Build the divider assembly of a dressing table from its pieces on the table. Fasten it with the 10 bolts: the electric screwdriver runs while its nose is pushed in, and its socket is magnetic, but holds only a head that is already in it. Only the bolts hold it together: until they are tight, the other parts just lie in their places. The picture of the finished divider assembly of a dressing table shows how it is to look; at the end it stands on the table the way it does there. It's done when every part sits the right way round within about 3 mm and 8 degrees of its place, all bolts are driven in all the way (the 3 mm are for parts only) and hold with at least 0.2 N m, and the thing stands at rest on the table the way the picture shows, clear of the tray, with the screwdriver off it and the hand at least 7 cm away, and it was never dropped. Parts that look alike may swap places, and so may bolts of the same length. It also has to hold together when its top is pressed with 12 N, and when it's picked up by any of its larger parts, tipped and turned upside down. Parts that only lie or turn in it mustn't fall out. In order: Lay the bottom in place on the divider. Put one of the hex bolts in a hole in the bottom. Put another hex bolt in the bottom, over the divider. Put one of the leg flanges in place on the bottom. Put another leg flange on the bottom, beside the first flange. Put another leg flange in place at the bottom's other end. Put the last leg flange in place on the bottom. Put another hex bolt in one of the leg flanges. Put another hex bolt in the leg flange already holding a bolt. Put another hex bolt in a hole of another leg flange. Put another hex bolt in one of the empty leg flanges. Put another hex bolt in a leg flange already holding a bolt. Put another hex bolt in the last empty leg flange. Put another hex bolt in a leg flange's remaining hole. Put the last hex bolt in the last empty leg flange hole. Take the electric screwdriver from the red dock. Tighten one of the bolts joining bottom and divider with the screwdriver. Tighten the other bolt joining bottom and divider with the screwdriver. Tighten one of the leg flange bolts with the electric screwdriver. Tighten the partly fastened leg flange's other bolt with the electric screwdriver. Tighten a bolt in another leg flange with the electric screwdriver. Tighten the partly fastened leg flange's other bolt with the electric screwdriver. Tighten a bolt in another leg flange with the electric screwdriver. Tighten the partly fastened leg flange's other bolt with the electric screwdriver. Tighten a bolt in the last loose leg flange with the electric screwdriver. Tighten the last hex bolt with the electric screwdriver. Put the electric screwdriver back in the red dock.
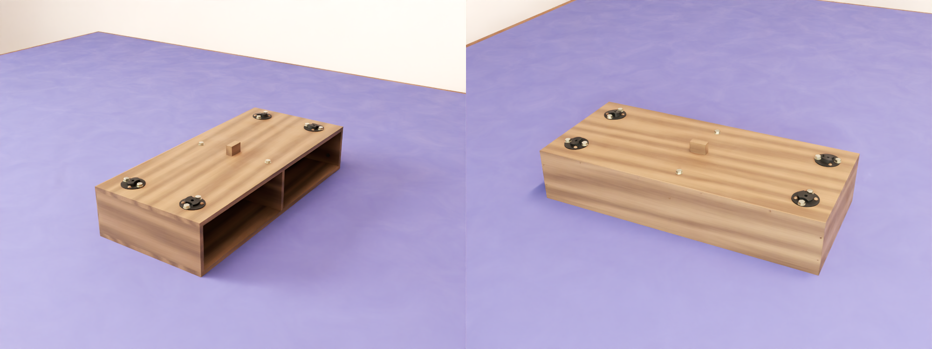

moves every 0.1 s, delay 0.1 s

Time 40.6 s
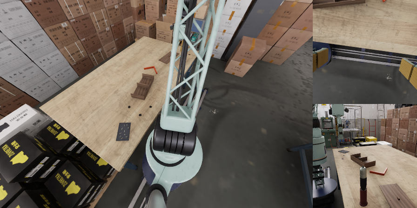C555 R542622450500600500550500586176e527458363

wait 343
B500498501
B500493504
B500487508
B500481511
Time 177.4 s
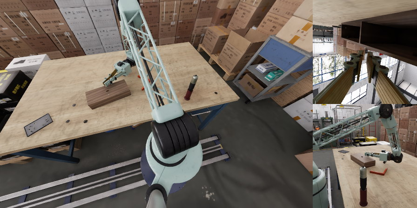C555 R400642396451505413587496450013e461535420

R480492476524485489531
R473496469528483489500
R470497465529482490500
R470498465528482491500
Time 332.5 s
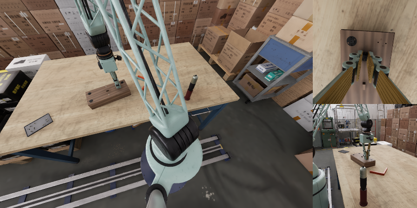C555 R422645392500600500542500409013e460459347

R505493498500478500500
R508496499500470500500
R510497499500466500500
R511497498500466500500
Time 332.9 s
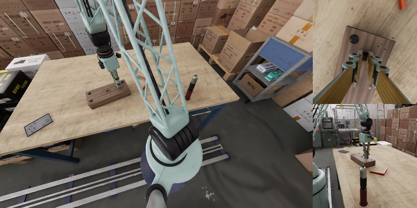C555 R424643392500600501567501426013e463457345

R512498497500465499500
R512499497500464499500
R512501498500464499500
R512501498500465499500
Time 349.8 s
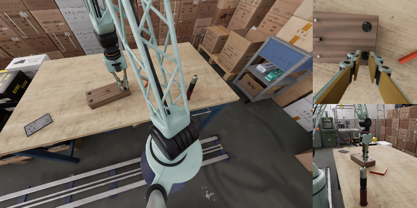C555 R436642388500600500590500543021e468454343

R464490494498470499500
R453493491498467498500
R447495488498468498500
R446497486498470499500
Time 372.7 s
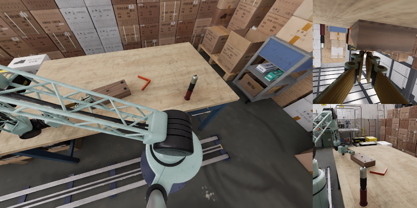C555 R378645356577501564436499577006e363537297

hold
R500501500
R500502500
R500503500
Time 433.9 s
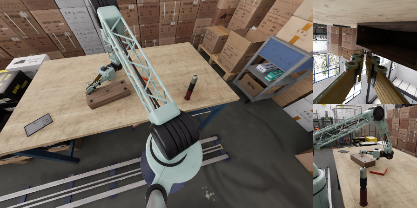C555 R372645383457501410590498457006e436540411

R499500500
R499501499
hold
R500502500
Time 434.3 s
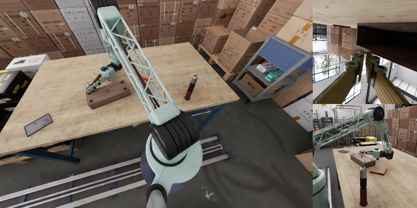C555 R372645382457501410590498457006e436541411

hold
hold
hold
R500501500
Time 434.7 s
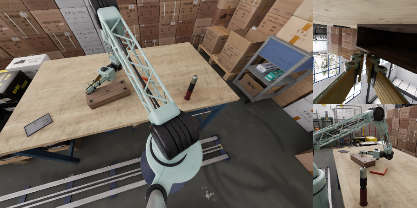C555 R372646382457501410590498457006e436541411

hold
hold
hold
hold
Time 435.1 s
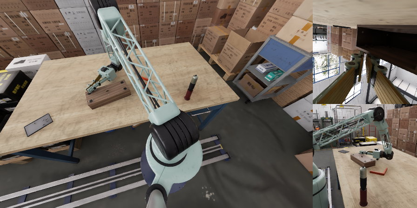C555 R372646382457501410590498457006e436541411

hold
R500500500500500500514
R500500500500500500505
hold
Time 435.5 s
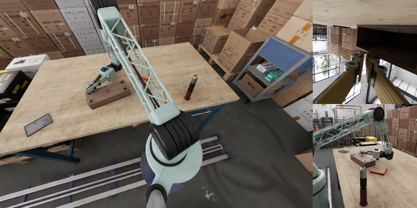C555 R372646382457501410590498457006e436541411

hold
hold
hold
hold
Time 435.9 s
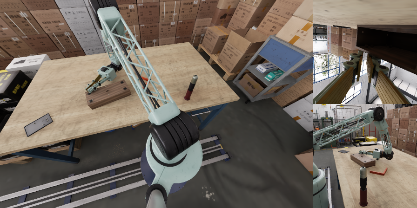C555 R372646382457501410590498457011e436541411

hold
hold
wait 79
R500498500
R500491500
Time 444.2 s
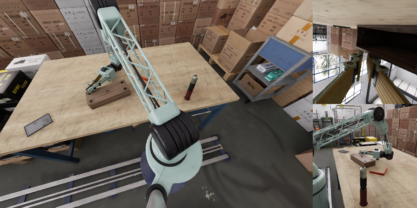C555 R372646382457501410590498457011e436541411

R499484500502499502511
R498483498510497507500
R495485496519494513500
R490488492524490518500
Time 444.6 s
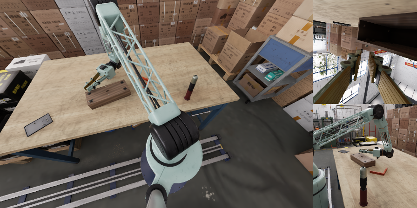C555 R371641382458504409591505458022e436535408

R485492490526487520500
R481495486526485521500
R481496485525484521500
R480497484524482521500
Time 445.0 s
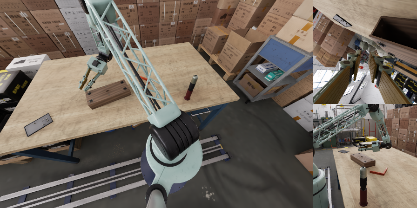C555 R366637378469526409589543482022e431521397

R479497484523481521500
R478497483522480521500
R478498483521479520500
R478498483521478520500
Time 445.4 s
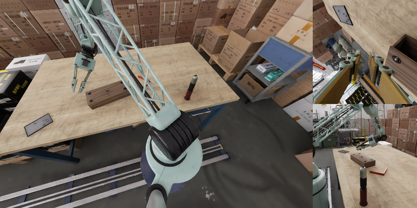C555 R358636372481545413573566518022e424510383

R478499483520477520500
R478498483518476520500
R477499482517476519500
R476499481517475519500
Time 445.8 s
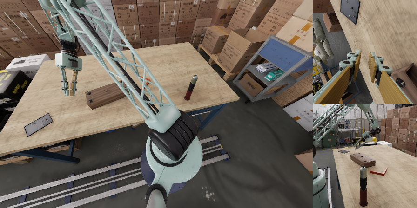C555 R348636364493566425533572561022e417501368

R475500480517474519500
R475501481516472518500
R475502482515472517500
R475502483514471517500
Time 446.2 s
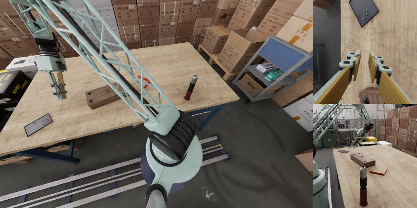C555 R337636356499580441486559580022e412494353

R475501483513471517500
R475502483513470516500
R475501482513470515500
R475502481513469514500
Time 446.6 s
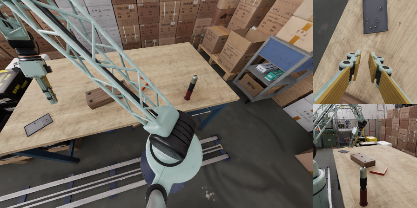C555 R326637349502590456440536571022e407490339

R475504482512469513500
R475505482512469513500
R476505482511469512500
R477504481511468512500
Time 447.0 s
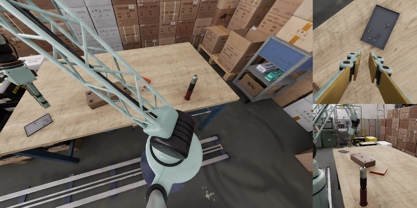C555 R315638342501596473409512539022e403488327

R476506482511468511500
R477506481511467511500
R477507482511467510500
R478508483511467509500
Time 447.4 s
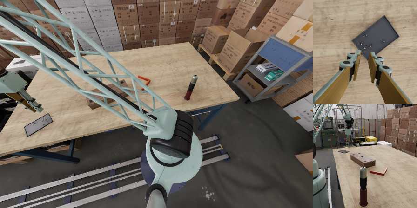C555 R306640335496599485400496498022e400487316

R477509483512467508500
R478511484512467507500
R479511485511467507500
R482514487510467506500
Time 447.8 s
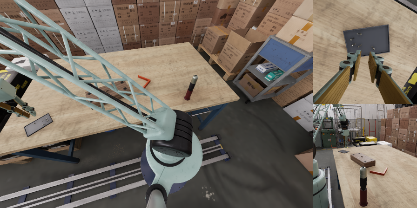C555 R296643327490599497415490449022e396488306

R485516489510469505500
R489516492509474504500
R493514495507479503500
R497511498505485502500
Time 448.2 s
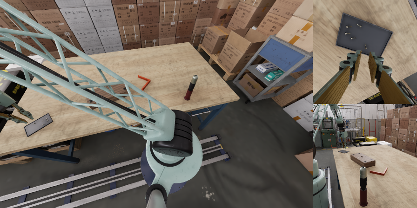C555 R288650321482598506452496412022e393491301

R499508499503491501500
R501504499
hold
hold
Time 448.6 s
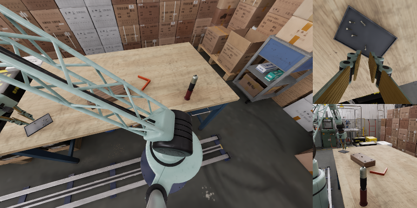C555 R287653321479598508467501406022e392492300

R500500500500500500500
hold
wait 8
R500501500500500500489
R500504500
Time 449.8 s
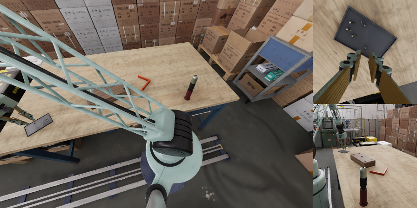C555 R287653321479598508467501406022e392492300

R500508500
R500510500
R501510500
R501507500
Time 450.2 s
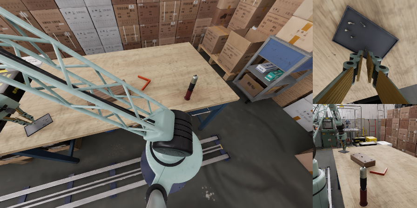C555 R287657321479598508467501406011e390493300

R500505500
R499503500
R499503500
hold
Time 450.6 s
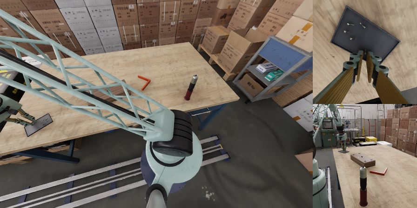C555 R287659321479598508467501406011e389494300

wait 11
R500500500500500500494
R500500500500500500494
R500501500500500500495
hold
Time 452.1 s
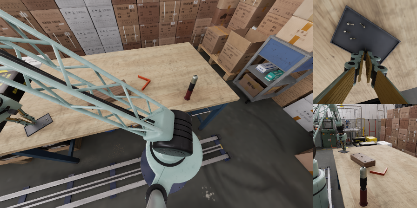C555 R287659321479598508467501406006e389495300

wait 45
R500496500
R501488500500502500500
R508479503501508499500
R520473507502516497500
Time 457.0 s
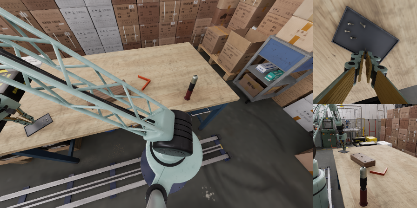C555 R288656321479598508464501407006e390493300

R532473512502522495500
R541476516503525494500
R545482519504525493500
R547486520506524492500
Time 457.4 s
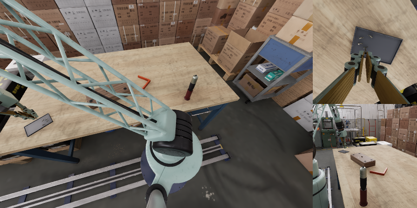C555 R302645326488598516437505422006e398485298

R548489521507523492500
R549491519508522492500
R549492520509522492500
R549492521510522492500
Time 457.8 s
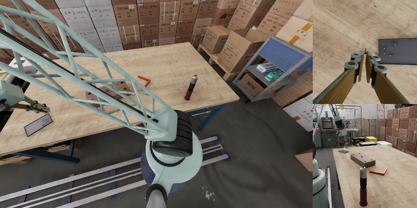C555 R322640334503597526417516447006e404478298

R549495522511522493500
R550497521512521493500
R551497521513520493500
R551496522514520494500
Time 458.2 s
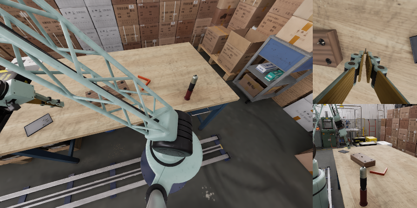C555 R342638343518592536406527477006e407476298

R552496522515519494500
R551497520516518494500
R551498520517518494500
R551499521518517494500
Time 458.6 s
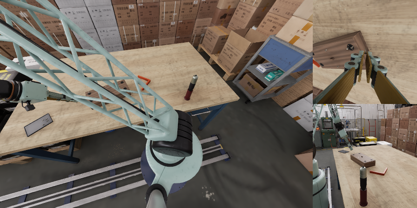C555 R361637351531584545406533505006e408475299

R549499524519516495500
R546499527520516496500
R543499532522516497500
R539501537524516498500
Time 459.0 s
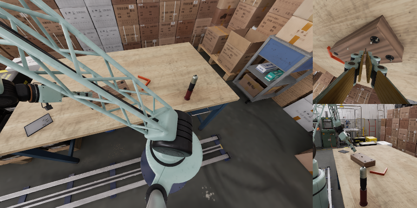C555 R381636361546570555412531535006e405478302

R540501534525514498500
R545503526523511496500
R549503517522507495500
R550503514522505494500
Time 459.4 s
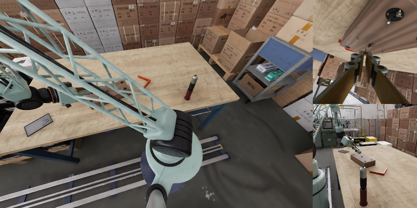C555 R401637375560548564423515562006e397487309

R550503511522503493500
R551504509522501493500
R549505507521498493500
R543507506520495493500
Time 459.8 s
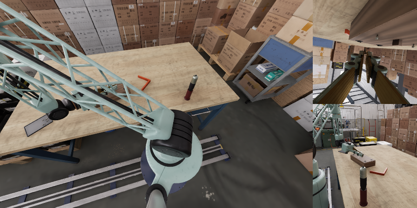C555 R420638379565526572425502566006e387501313

R531509504517494495500
R518511502512494497500
R509509500507497498500
R503508500
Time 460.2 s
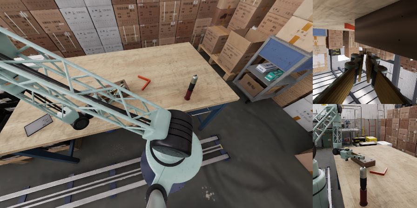C555 R434642381558503581419491558006e374521315

R501505500501500499500
hold
hold
hold
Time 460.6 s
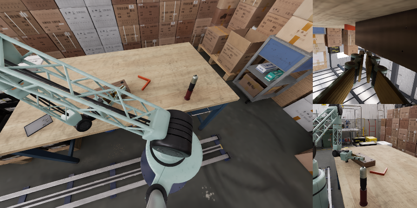C555 R434644381558501582419491558006e371527316

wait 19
R500501501
R500502502
R501503501
R501502500
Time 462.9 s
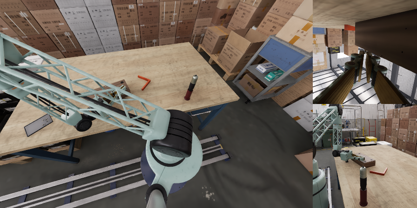C555 R434644381558501582419491558006e372527316

R500502500
hold
R500501500
R500501500
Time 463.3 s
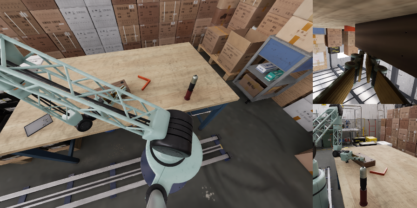C555 R434645381558501582419491558006e371528316

R500502501
hold
R500500500
hold
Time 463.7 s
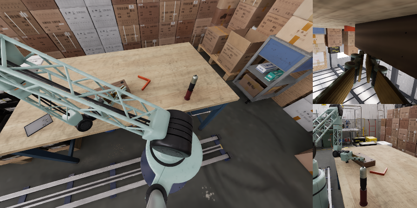C555 R434645381558501582419491558006e371528317

hold
hold
hold
hold
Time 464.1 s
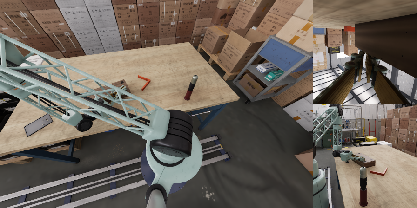C555 R434645381558501582419491558006e371528316

hold
hold
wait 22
R500500501
R499501501
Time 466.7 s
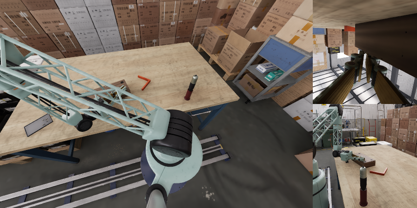C555 R434645381558501582419491558006e371528316

hold
hold
hold
R500501500
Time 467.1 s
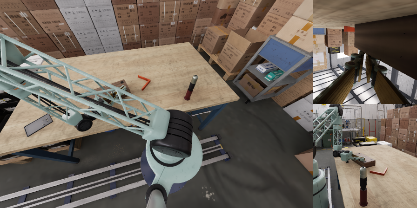C555 R434645382558501582419491558006e371528317

R500502500
R500502500
R500502500
hold
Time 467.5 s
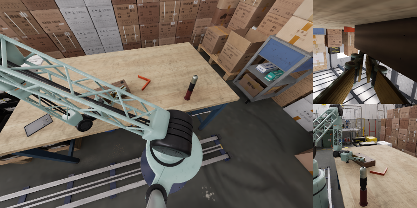C555 R434646382558501582419491558006e371529317

hold
hold
hold
hold
